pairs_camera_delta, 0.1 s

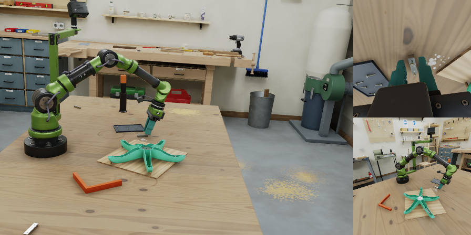R -141 64 1749, -37 91 19, 28 30 -91, 24. Camera 626, 7 -95 -30

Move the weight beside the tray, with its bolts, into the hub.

position x=+0 y=+8 z=+3 rotation rx=+0.0 ry=+0.0 rz=-0.1
